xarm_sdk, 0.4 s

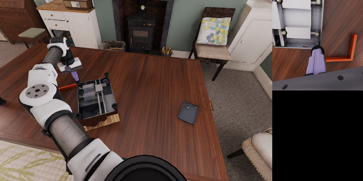R 738 478 163, 0 0 -100, -70 71 0, 0. Base. Head 11 48. Camera 247 15 686, 66 13 -74, 19 -98 0
arm.set_servo_cartesian([737.6, 478.5, 162.8, -179.9, 0.0, -135.2])
arm.set_gripper_position(0)
base.move(0.0, 0.0, 0.0)
head.move(10.8, 48.1)

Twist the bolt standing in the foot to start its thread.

arm.set_servo_cartesian([737.8, 478.8, 160.9, -180.0, -0.1, -137.7])
arm.set_gripper_position(3)
base.move(0.0, -0.1, 0.0)
